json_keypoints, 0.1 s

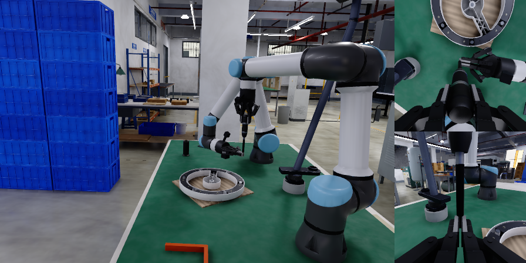R 251 -127 134, -65 76 0, 76 65 0, 3. L 236 -112 321, 0 -1 -100, 77 -64 0, 29. Camera 462 1150 542, 1 -97 -23, -100 -2 3
{"right": {"points": [328.3, -219.0, 134.4, 242.1, -134.7, 133.9, 259.4, -120.1, 133.9]}, "left": {"points": [236.2, -111.1, 441.3, 255.2, -127.5, 321.4, 217.3, -96.1, 321.2]}}

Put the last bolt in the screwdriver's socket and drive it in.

{"right": {"points": [328.1, -218.8, 135.0, 236.2, -139.4, 135.2, 264.8, -115.1, 135.2]}, "left": {"points": [236.1, -111.0, 443.4, 244.0, -118.2, 323.5, 228.5, -105.4, 323.4]}}
